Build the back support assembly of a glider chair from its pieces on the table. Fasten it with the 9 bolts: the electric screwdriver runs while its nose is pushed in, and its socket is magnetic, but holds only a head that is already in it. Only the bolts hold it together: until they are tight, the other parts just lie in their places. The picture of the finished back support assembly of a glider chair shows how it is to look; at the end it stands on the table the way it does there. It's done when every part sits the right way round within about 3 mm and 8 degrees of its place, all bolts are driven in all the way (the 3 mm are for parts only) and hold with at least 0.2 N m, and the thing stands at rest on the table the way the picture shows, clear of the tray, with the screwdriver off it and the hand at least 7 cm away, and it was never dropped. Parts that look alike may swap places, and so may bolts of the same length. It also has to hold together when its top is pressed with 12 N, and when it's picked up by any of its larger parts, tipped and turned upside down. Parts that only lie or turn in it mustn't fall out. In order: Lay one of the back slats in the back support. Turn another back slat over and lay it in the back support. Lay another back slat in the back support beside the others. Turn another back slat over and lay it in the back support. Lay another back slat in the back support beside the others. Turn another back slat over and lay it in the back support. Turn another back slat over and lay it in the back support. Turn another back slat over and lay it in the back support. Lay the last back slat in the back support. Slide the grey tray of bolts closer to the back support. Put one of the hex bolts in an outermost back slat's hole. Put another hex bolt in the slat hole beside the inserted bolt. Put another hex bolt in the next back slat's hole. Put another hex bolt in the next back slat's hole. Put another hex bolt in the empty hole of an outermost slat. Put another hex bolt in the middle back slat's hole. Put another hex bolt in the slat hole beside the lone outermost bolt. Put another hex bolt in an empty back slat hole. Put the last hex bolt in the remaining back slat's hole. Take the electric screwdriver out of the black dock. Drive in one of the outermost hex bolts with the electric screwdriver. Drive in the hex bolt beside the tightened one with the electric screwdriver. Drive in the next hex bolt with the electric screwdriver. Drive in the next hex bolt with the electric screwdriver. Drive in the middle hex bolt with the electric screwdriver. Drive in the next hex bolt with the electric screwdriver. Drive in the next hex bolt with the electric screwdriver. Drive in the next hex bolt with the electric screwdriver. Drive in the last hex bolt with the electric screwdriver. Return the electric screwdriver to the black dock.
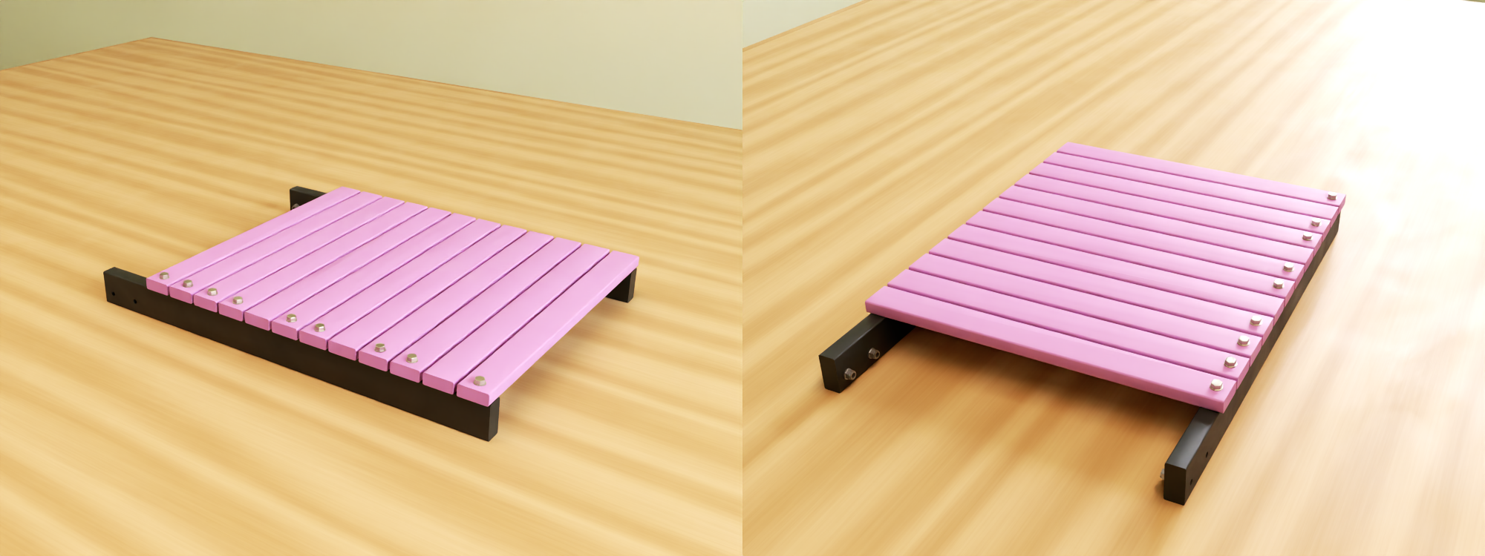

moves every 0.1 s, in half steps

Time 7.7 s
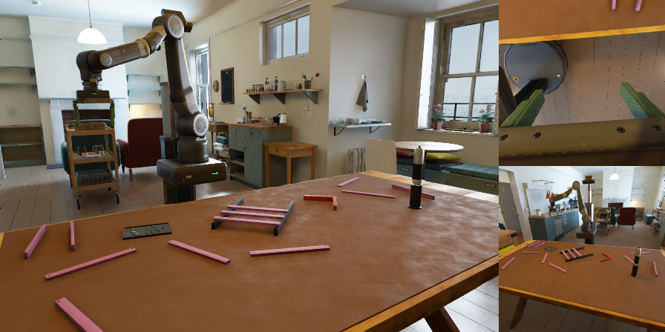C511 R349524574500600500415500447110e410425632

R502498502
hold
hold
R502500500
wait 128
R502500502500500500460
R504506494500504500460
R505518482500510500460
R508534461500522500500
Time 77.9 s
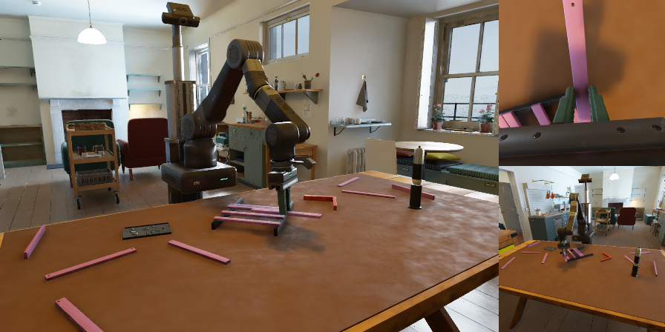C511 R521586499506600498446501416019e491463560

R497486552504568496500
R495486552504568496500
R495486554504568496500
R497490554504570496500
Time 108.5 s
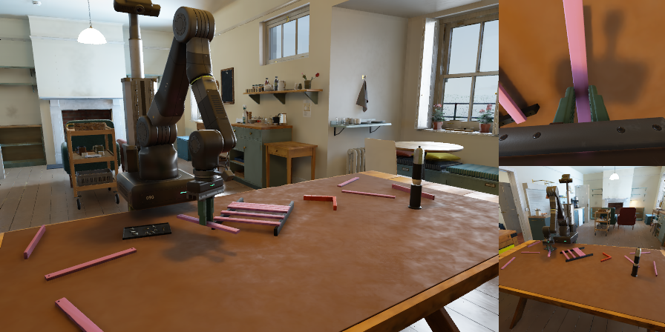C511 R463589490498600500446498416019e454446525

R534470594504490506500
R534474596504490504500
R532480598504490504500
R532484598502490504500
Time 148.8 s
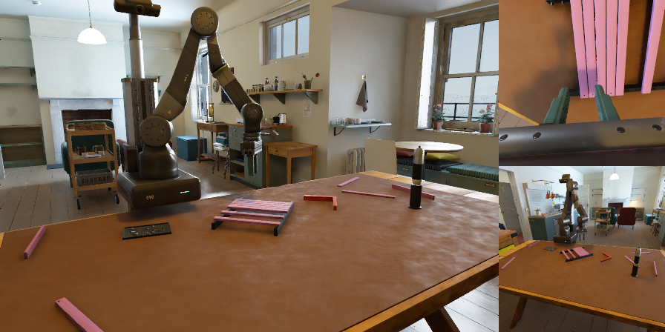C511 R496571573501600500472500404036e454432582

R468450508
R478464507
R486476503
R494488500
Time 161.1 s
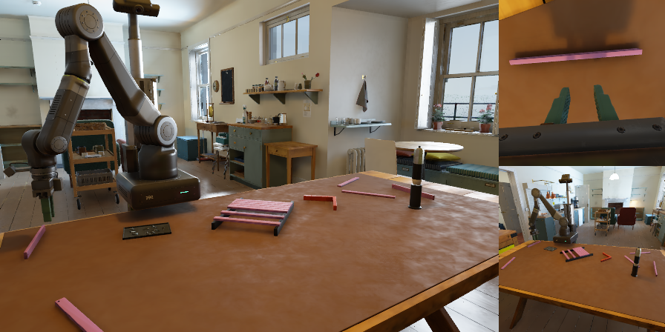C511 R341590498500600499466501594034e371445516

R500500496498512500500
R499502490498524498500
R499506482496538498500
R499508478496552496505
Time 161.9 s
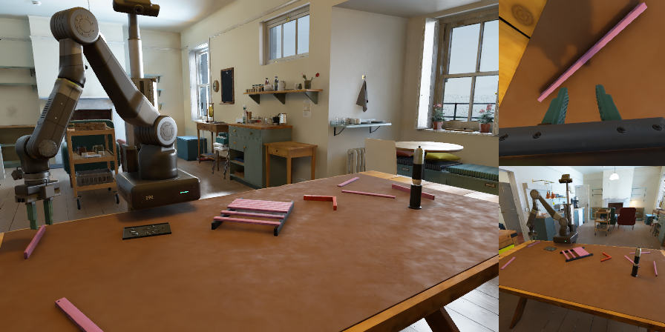C511 R340593489503600492538507592039e369448513

R497512476495570490497
R497512476495570490500
R499510476495568490500
R499508476495564490507
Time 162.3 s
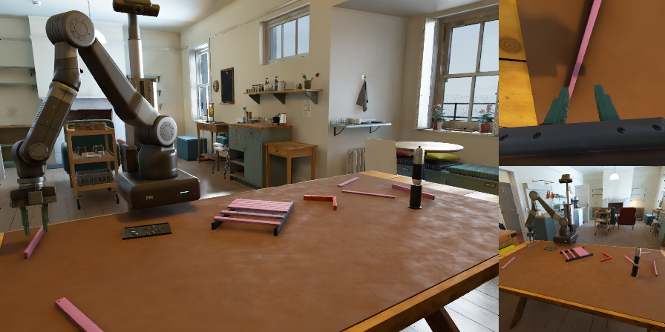C511 R339596484505599487579504562036e367451511

R499508478496556492500
R499508480498544492500
R501506486498530494500
R500502492498518498500
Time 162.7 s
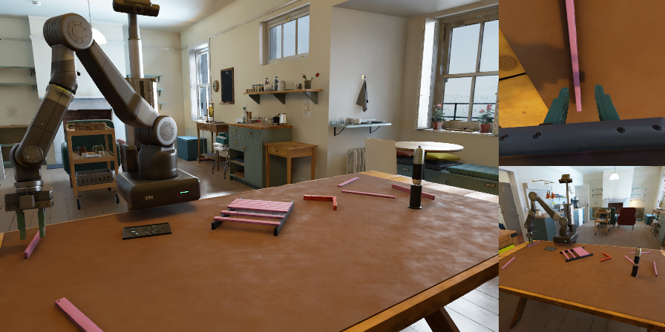C511 R339597480505598483593501536036e366453509

R500500496500508500500
R502498498500502500500
R502498500
hold
hold
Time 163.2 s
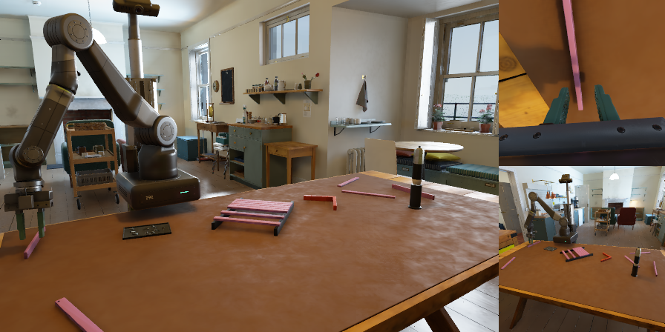C511 R339597480505598483594501534036e366453509

hold
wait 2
R497500512
R492504529504500502500
R489508547512500503500
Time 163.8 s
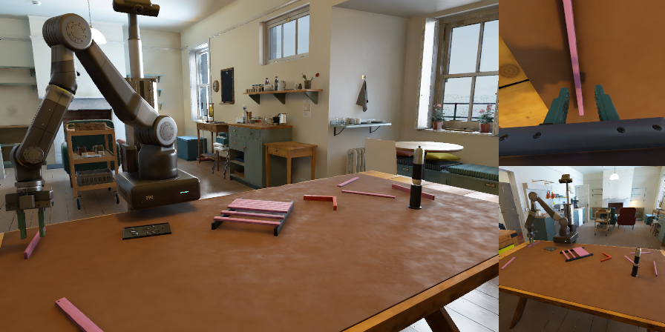C511 R338598482505599484594501534036e365453509

R486512559520500507500
R487518553523500509500
R492524537516500507500
R501520520508500504500
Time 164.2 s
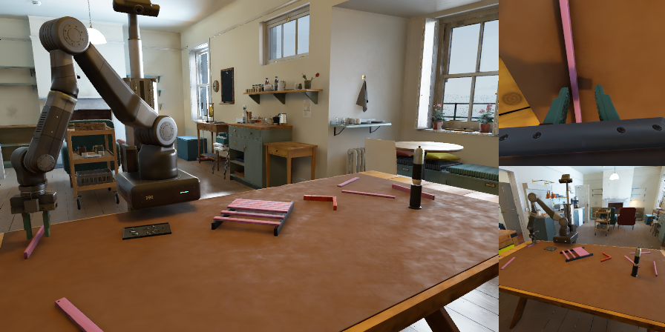C511 R335602493500600498594500534036e364456507

R509510511504500502500
R514502507
R516498507
R506500504
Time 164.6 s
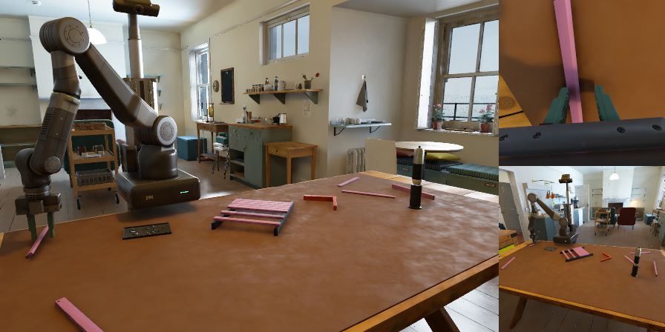C511 R338603494500600499594501534036e365456506

R492506498
R486512497
R492514498
R498510500
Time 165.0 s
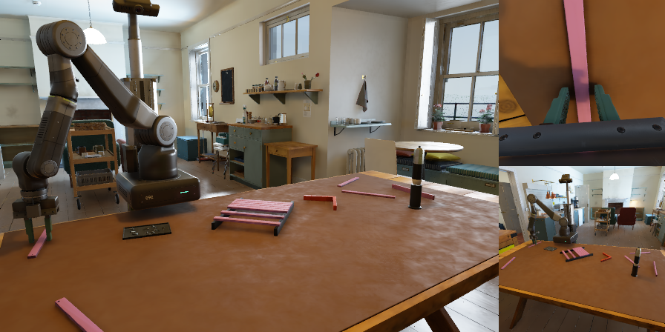C511 R336606493500600500594500534036e363458505

hold
hold
R502498502500500500485
hold
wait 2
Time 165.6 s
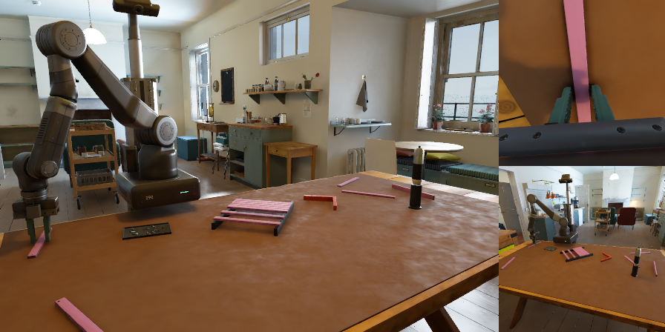C511 R336606494500600500594500534021e362459505

hold
hold
R500500500500500500479
hold
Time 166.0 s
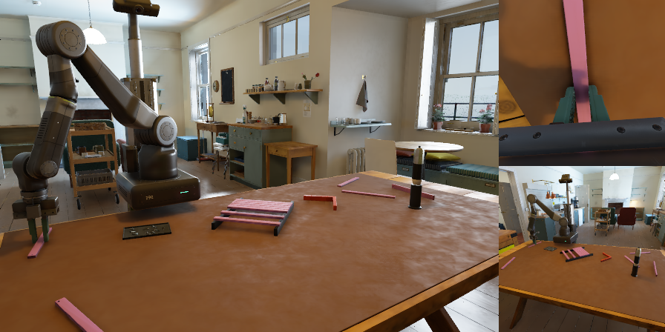C511 R336606493500600500594500534019e362459505

hold
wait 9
R506494498498498502500
R513486491498496502500
R529480484498488502500
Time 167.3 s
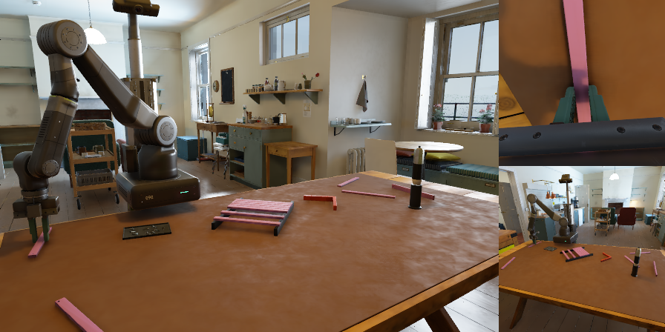C511 R337605493499600499594501535019e364458505

R550476473498476500500
R570476468500462500500
R586476469502448498500
R599480474502438498500
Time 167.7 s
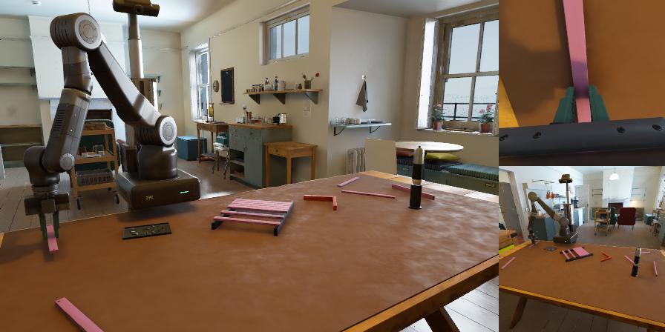C511 R351600486499600499581501559019e376453503

R603486480504434498500
R605490488506432496500
R606488494506432496500
R606486500504432496500
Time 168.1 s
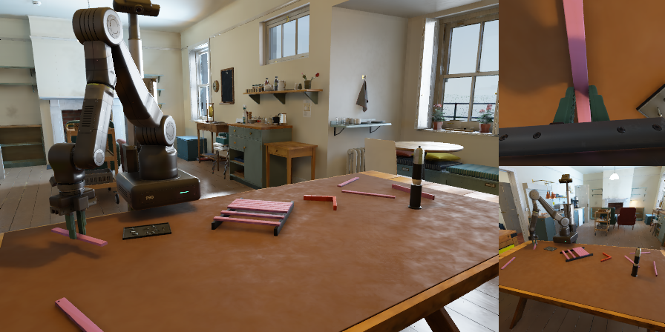C511 R373597483501600503542497591019e393450501

R604488504504432496500
R601490508506432496500
R599490512506432496500
R597490518504434496500
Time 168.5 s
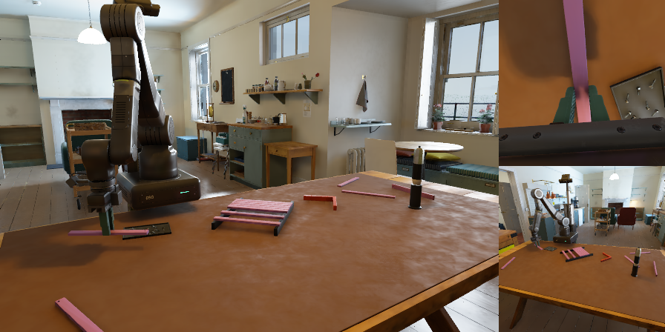C511 R395595484500600507492493599019e410448503

R596490524504434496500
R594492528506432498500
R594492530506432498500
R592492534506432496500
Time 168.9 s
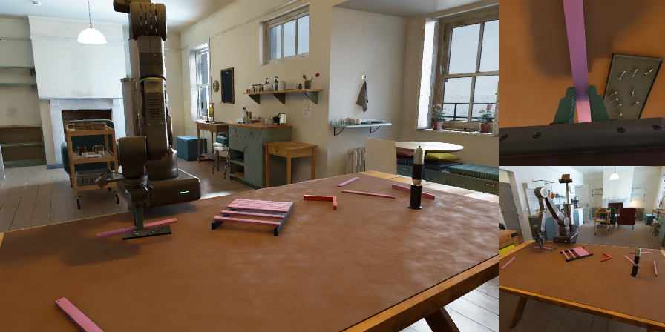C511 R415593489497599510445490583019e427446508

R588492537506434496500
R586492535504434496500
R586492535504432496500
R585492539506432496500
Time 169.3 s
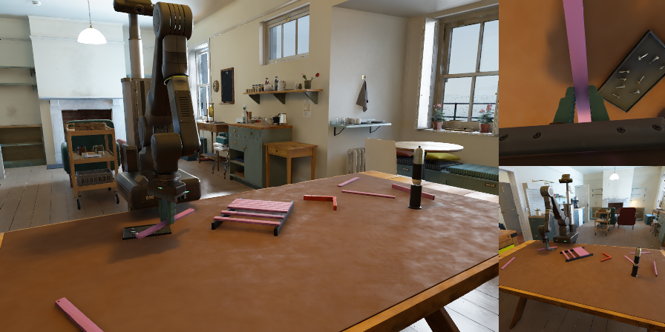C511 R434592496494599511412490546019e441445516

R581492543506434496500
R579494547506434496500
R577494551506432496500
R576494556506432496500
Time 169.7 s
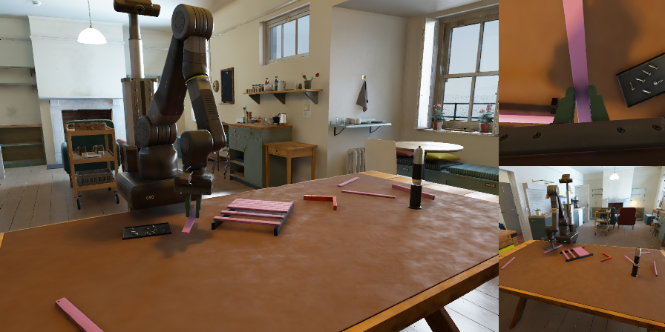C511 R452591506490599511400491497019e454444527

R574496556504434494500
R572496558504434494500
R570494562506432496500
R566494566506432498500
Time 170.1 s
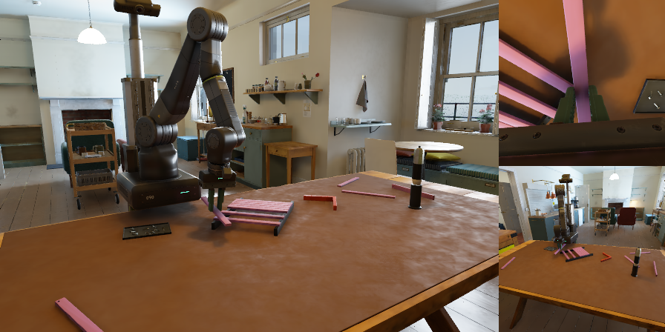C511 R468590519488599509414494449019e463444540

R562494570506434496500
R555494573508436496500
R545496573508438498500
R536498568506444500500
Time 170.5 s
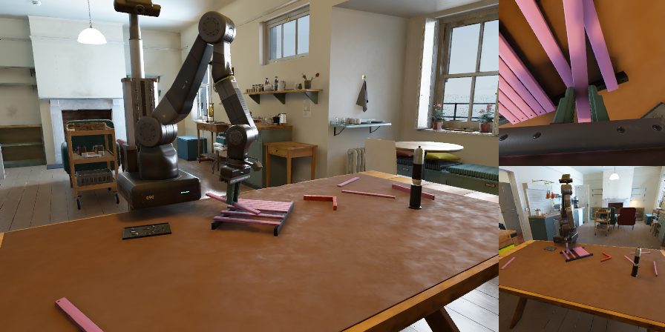C511 R480589534486599507449498414019e469443554

R526500559504456500500
R517502547504472500500
R508504532502484502500
R503504518500492502500
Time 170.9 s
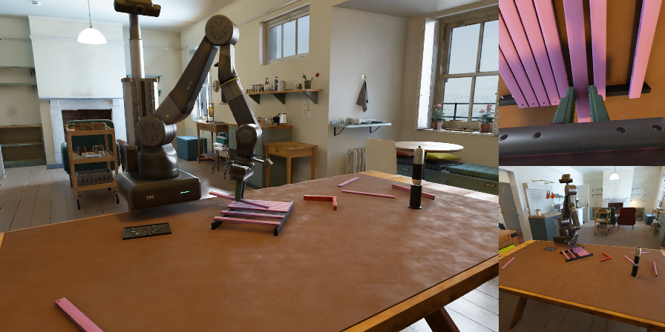C511 R484590545484599505471500404019e472444562

hold
hold
hold
hold
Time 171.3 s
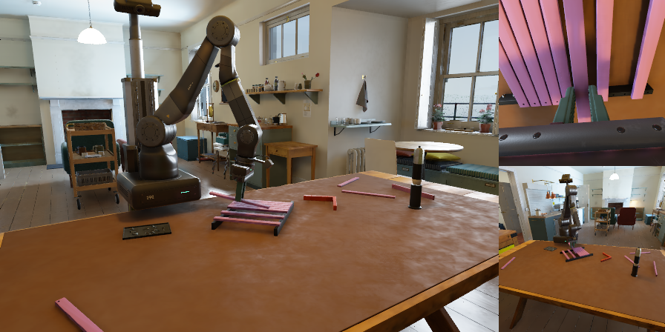C511 R485590546483599505472500404019e473444563

hold
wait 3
R502500500
R514502497500500498500
R530504496500500494500
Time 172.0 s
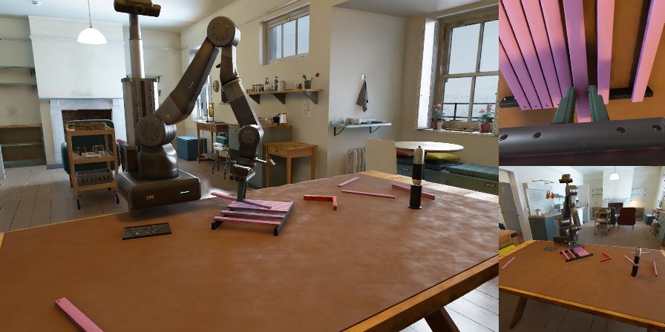C511 R487590545484599504472500404019e473445563

R548510491497500486500
R558516490493500478500
R550522491493500478500
R534522494495500482500
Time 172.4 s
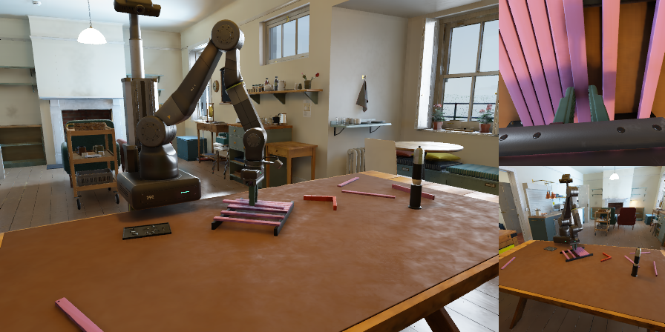C511 R498594544497600501472500404019e477447563

R516520497
R504516500
R498512500
R496510500
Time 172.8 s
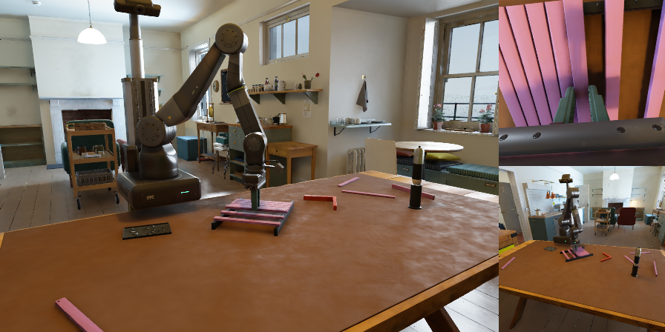C511 R499598544500600500472500404019e480451563

hold
R498500500
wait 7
R498498498
hold
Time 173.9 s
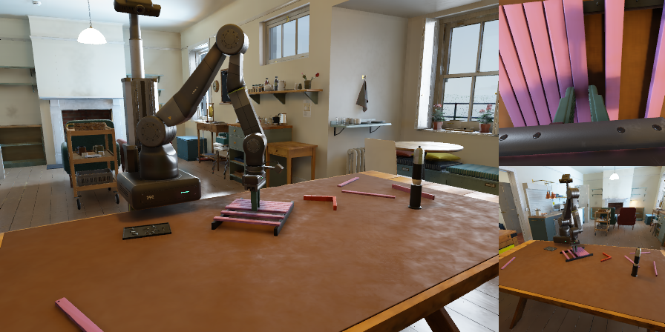C511 R499598543500600500472500404019e481451562

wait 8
R498500500500500500514
R498500500500500500507
hold
hold
hold
hold
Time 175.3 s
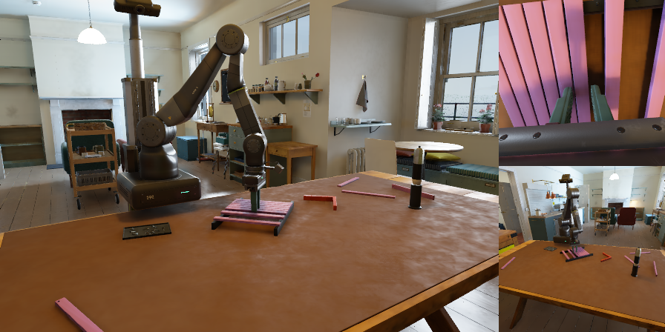C511 R499599543500600500472500404026e481451562

R498492500
R496480500
R494464500500500498510
R488446503
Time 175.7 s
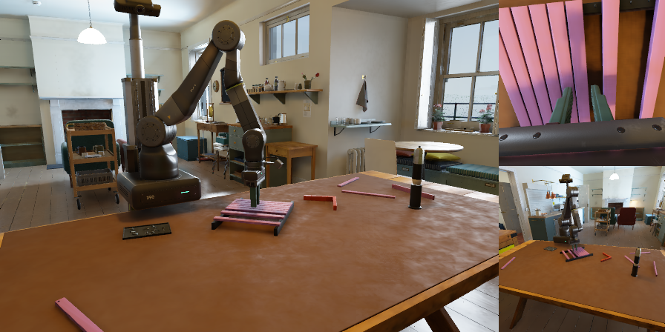C511 R499593543501600500472500404026e477448563

R480428507
R472416508
R463414510
R457420511
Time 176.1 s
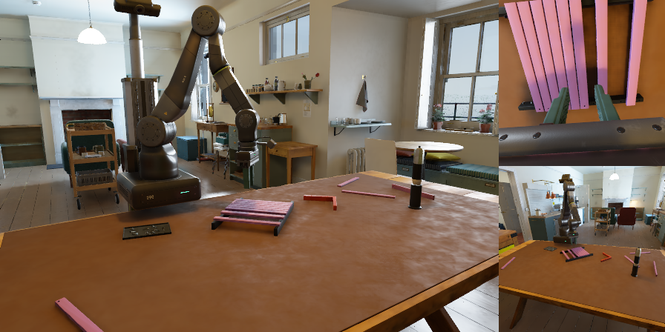C511 R492576545501600500472500404036e460435566

R457432511
R465446510
R474458508
R482472505
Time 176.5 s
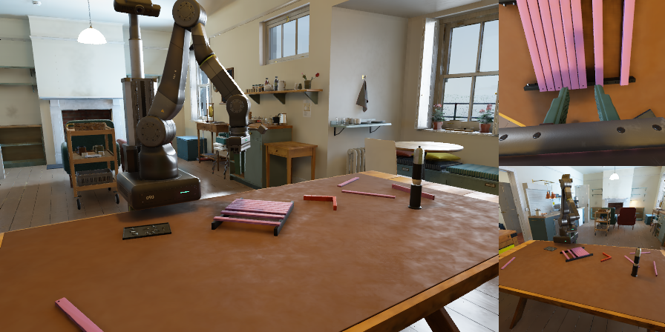C511 R486565547501600500472500404036e443428569

R490484503
R496492500
hold
hold
R498500500
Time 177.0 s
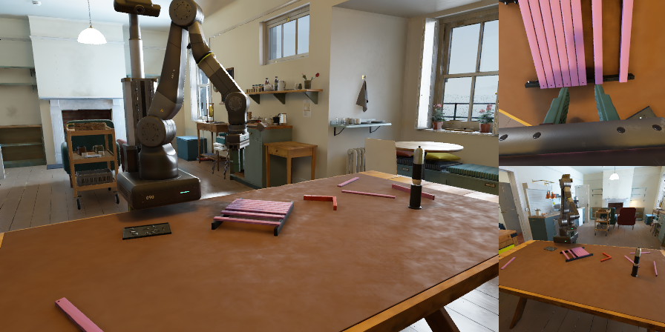C511 R485563547501600500472500404036e440426570

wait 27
R498500496500500500503
R493498486500506500500
R486498471500512500500
R475500451500522500495
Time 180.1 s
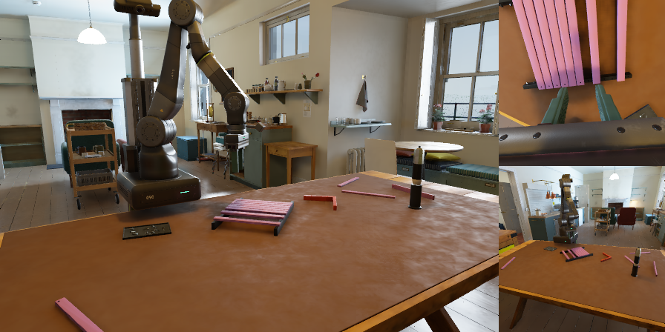C511 R484563544501600500468500405039e440426568

R468502432500532500500
R463502416500542500500
R458502408500548500505
R454500405498552500500
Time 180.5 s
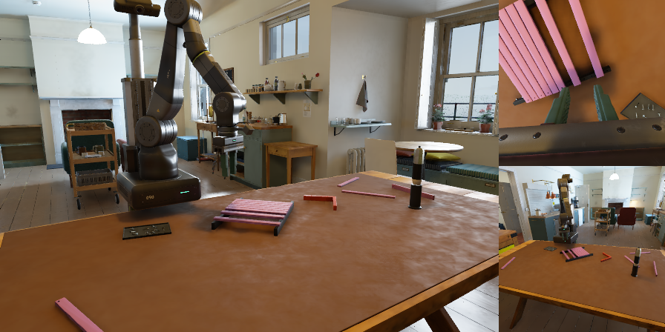C511 R476564528501600501442501419034e439427560

R452500405498554502500
R452500405500554502500
R452500405500554500500
R452500405498556500500
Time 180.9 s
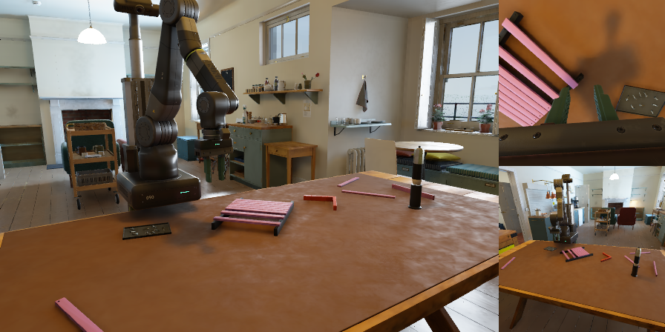C511 R466564507501600501415501448034e437428550

R452500405498558502500
R454502405498558502500
R454504405498556502500
R452502407498556500500
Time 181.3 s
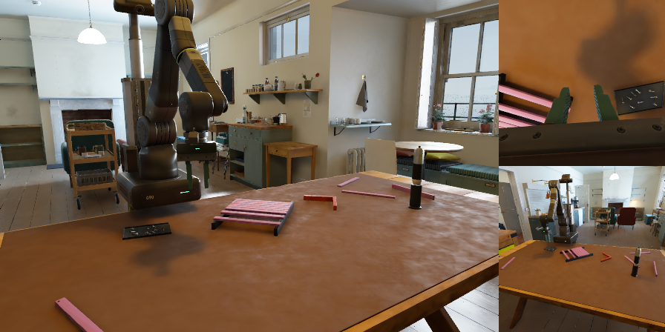C511 R456564487501600500401501488034e436432538

R452500407498558500500
R452500407500558502500
R454500405500556502500
R456500404498556500500
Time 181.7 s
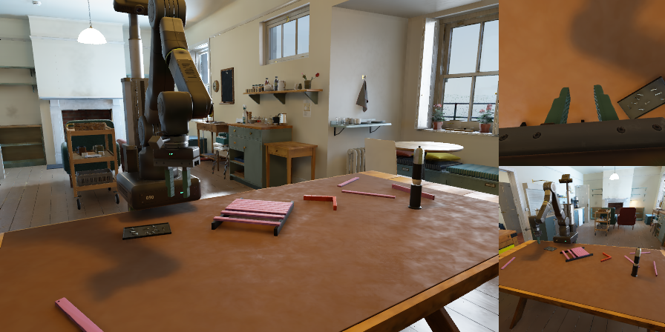C511 R446565466500600500405500530034e433436525

R458500406498556500500
R458500408500556500500
R458500408500554500500
R458500406498554500500
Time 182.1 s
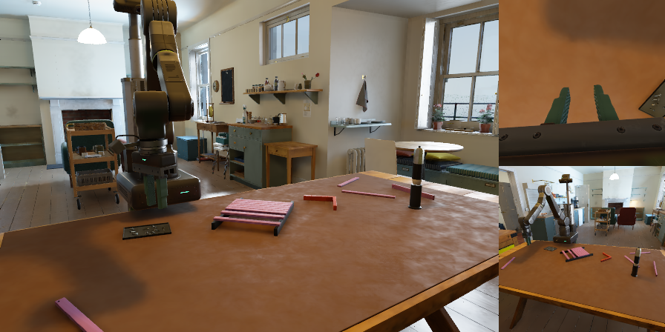C511 R437565446501600500425500566034e429443513

R458500408498552502500
R459500414498548502500
R461500420498542500500
R468498434498534500500
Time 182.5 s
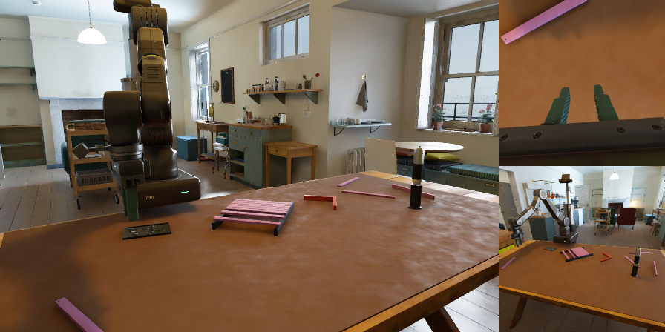C511 R429565426500600500453500588034e426452501

R475498447500524500500
R482498465500516500500
R489502479498510500500
R496500492
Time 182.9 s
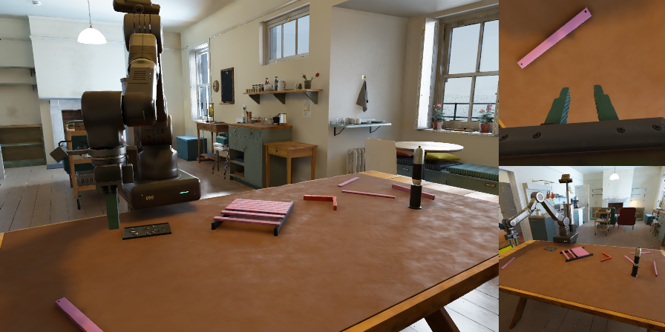C511 R424565418500600500466500594034e424457496

hold
R500498502
hold
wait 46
R498502502500494498500
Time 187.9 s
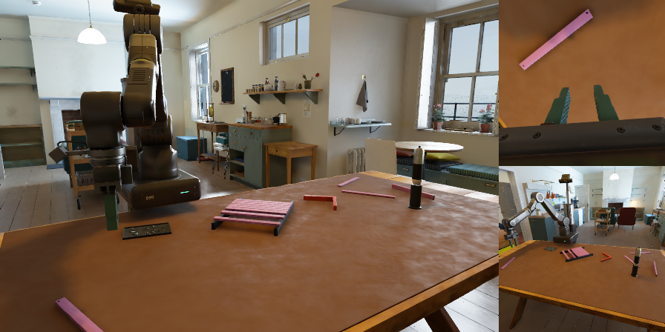C511 R424566417500600499466501594034e424457496

R492508502500486492500
R484516501499472486500
R480522501497460482500
R478526499491450479500
